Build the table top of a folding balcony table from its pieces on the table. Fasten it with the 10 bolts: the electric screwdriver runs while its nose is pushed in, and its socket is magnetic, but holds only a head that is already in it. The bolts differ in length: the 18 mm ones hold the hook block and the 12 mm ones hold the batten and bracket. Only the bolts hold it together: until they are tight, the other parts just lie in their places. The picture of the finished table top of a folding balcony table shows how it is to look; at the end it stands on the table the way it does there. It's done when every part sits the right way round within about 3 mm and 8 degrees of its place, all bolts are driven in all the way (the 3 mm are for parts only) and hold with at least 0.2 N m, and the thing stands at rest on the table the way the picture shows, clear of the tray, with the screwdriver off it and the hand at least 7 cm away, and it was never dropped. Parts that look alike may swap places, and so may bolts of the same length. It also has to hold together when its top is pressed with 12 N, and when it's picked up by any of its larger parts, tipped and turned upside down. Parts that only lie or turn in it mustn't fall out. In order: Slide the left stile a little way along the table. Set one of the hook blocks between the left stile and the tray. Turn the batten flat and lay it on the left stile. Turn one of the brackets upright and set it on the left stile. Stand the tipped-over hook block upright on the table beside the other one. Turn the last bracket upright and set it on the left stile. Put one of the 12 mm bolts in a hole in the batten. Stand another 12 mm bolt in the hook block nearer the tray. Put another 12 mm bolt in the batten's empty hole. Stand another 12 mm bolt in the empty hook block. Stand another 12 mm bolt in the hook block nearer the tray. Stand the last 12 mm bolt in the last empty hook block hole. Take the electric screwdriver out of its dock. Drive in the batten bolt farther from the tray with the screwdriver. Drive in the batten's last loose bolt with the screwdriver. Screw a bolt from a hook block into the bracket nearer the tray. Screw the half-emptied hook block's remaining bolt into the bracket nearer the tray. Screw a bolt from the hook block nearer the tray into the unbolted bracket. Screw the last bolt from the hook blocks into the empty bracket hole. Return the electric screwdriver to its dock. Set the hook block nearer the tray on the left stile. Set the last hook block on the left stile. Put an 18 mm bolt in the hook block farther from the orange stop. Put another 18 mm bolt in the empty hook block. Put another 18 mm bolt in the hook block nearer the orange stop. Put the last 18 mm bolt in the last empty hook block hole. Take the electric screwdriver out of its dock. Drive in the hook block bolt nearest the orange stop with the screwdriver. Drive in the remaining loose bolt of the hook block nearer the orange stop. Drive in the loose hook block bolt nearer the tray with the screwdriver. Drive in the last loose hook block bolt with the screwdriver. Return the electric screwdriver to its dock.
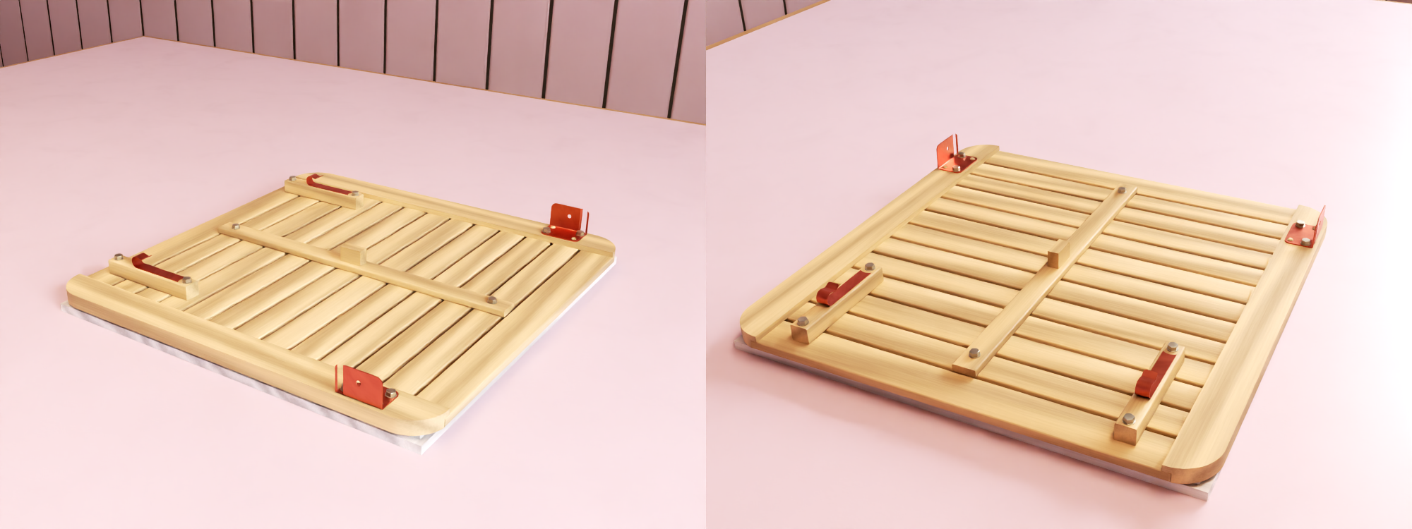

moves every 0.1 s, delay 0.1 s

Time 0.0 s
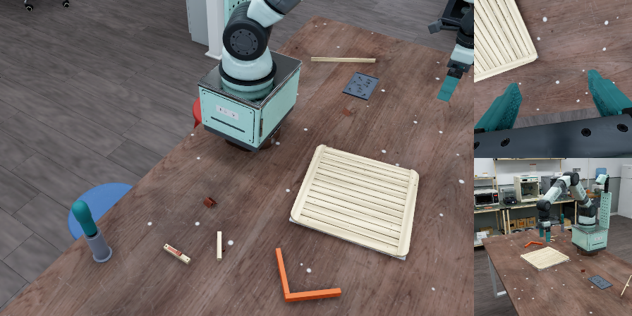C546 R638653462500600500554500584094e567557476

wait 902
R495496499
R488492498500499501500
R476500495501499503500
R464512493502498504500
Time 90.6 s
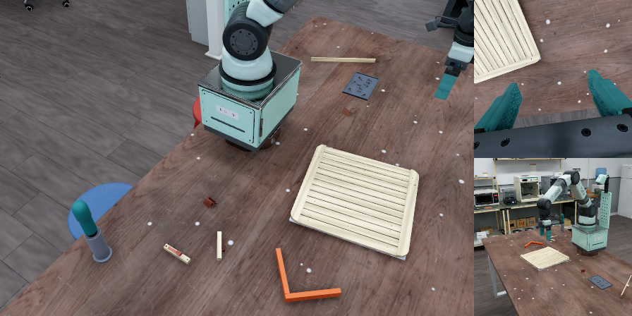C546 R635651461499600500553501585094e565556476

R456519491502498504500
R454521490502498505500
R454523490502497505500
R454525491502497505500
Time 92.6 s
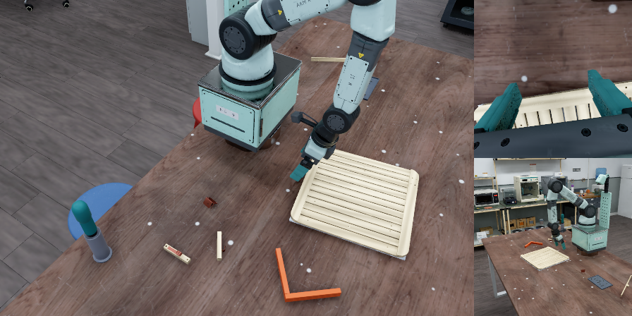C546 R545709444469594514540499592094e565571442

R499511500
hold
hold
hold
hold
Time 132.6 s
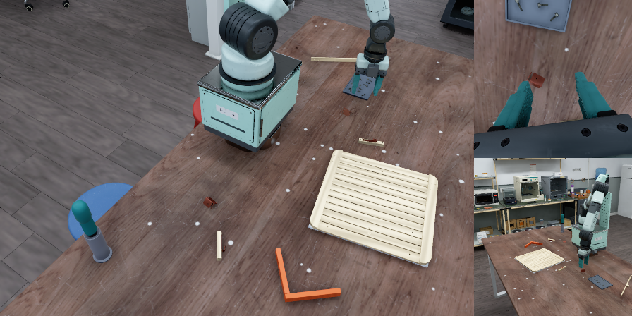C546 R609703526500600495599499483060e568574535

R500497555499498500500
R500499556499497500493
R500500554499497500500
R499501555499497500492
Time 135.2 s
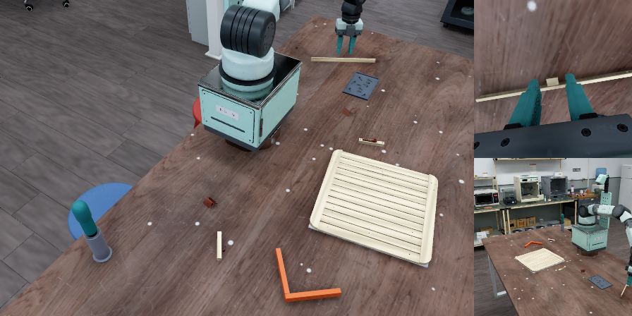C546 R610715603500599489600499495036e553615568

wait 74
R500500500500500500492
R499503501
R499507502500500501500
R499510501
R500510500
R500509500
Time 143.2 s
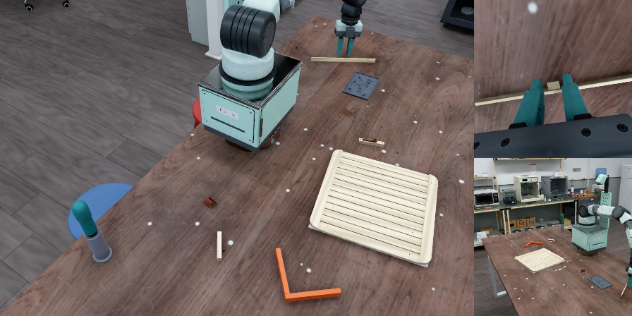C546 R609717604499599488600500495028e554617568

R500508500
R500506500
R500505500
R500503500
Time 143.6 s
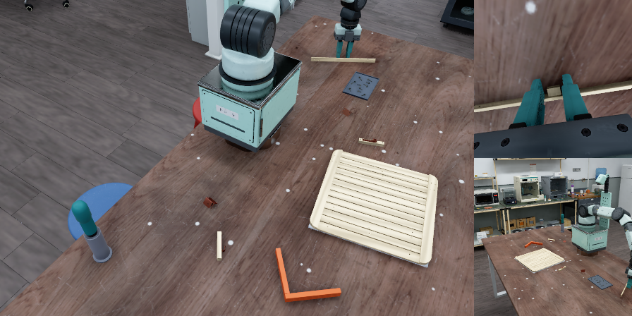C546 R609721603499599488600500495028e554620568

hold
R500500500500500500472
hold
hold
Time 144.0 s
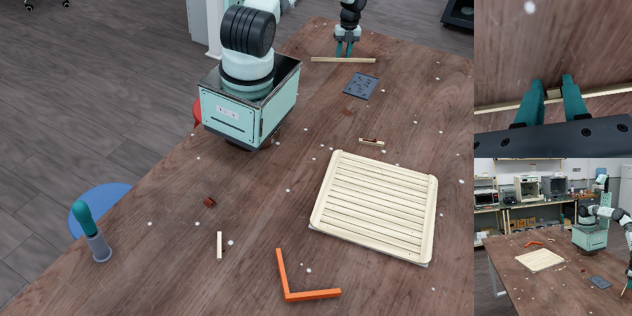C546 R609722603499599489600500495028e554620568

hold
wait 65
R500499500
R500490500
R500480499
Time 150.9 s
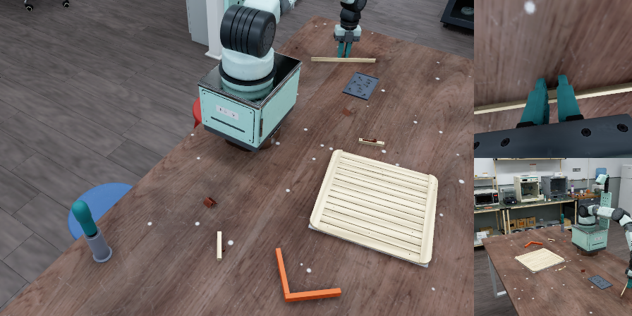C546 R609722603499599489600500495017e554620568

R502470492502497503500
R503465482504494506500
R505468471508490510500
R505476463510487512500e523463472
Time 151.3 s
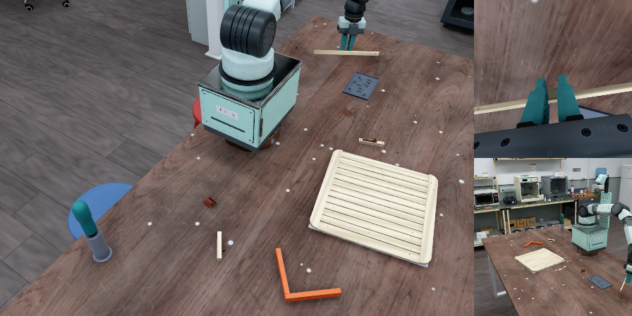C546 R610710600496600492600504499017e555608566

R506481458512486513500
R504486458512485513500
R505489456514485513500
R505491455515485513500
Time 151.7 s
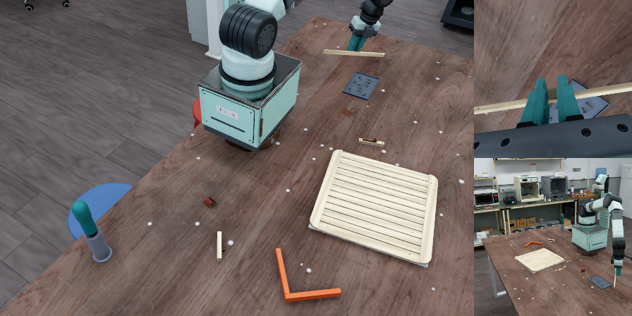C546 R612701583478597506595520522017e567593552

R505494456515486512500
R506495456516486511500
R506497456518486510500
R506499455518487510500
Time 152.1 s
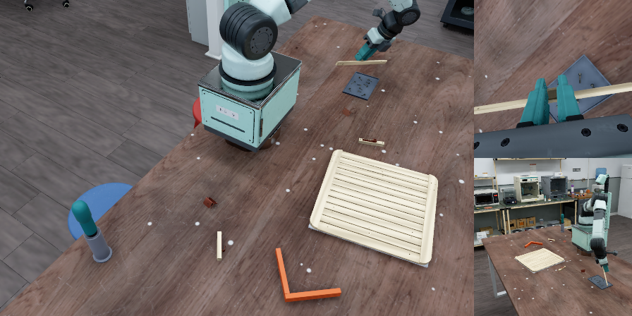C546 R614698564459589521584528547017e581591533

R506502454519488510500
R506504455519488509500
R506506456519489508500
R507509457520490507500
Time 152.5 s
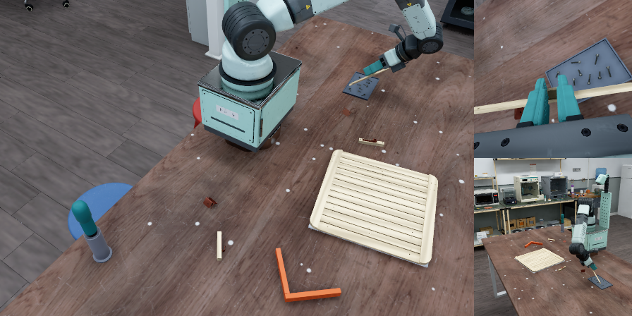C546 R616698544442573535569522569017e592599513

R507514460519491506500
R506518463517492506500
R504523472513495505500
R503527483508497503500
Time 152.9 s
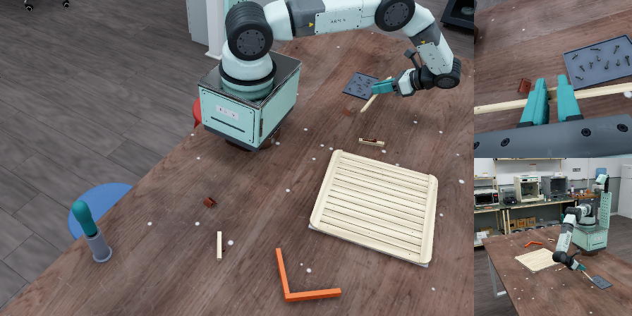C546 R619704526430556545557506582017e599617496

R501526491504498501500
R500520497
R500511500
R500504501
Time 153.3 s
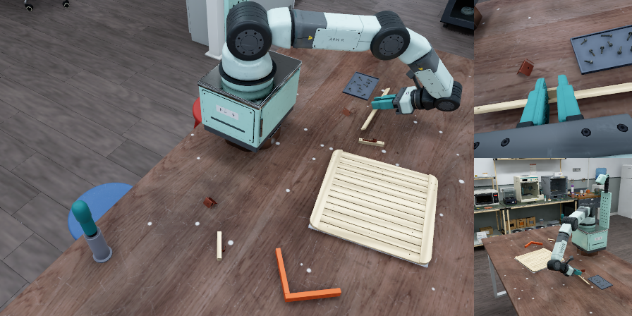C546 R620714521427550547554501584017e600632491

hold
hold
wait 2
R500501500
R500503500501500500500
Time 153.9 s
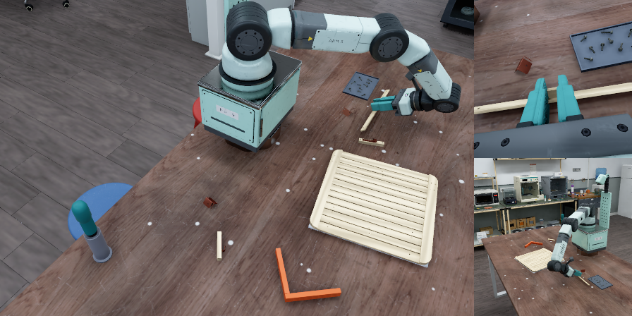C546 R620715521427550547554501584017e600633491

R499504500
R499503500
R500503500
R500504500
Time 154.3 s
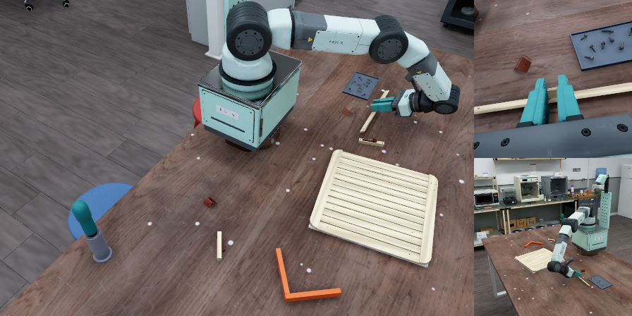C546 R619716521427550547554500584017e600635491

R500504500
R500500500
hold
hold
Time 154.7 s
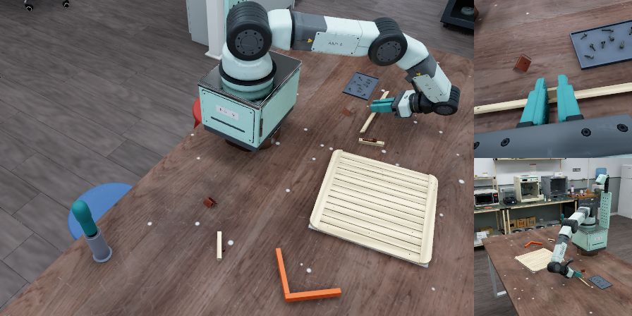C546 R619717521427549547554500584017e600636491

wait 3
R500500500500500500514
R500500500500500500511
hold
hold
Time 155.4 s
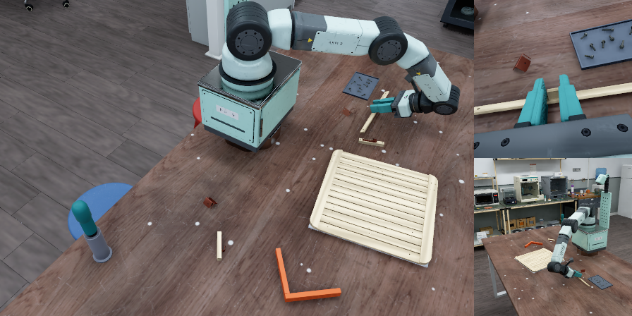C546 R619717521427550547554500584028e600635491

hold
hold
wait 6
R500499500499500499500
R500496500497500495500
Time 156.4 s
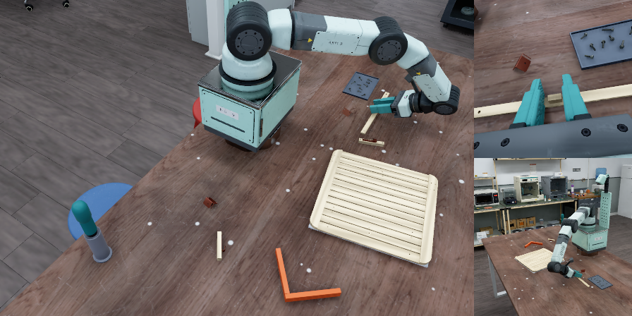C546 R619717521427550547554500584028e600635491

R501494500494500490500
R502496500489500482500
R502499498485500477500
R503501498483500474500
